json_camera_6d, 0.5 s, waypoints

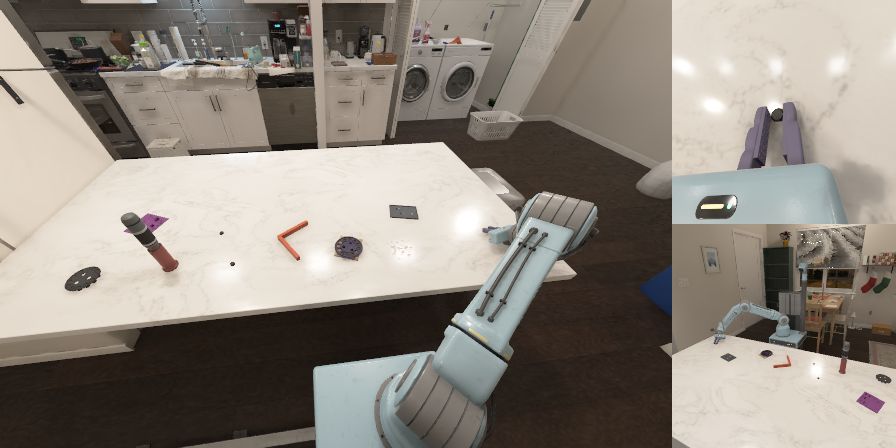R 592 20 870, -28 -15 95, 94 -24 24, 16. Base. Camera 1397, 0 -71 -70
{"arm": {"position": [0.592, 0.020, 0.870], "rotation": [-0.188, -0.960, -0.206, 0.941, -0.236, 0.241], "gripper": 0.016}, "base": [0.000, 0.000, 0.000]}

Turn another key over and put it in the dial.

{"arm": {"position": [0.585, 0.002, 0.852], "rotation": [-0.196, -0.962, -0.188, 0.941, -0.238, 0.239], "gripper": 0.010}, "base": [0.000, 0.000, 0.000]}
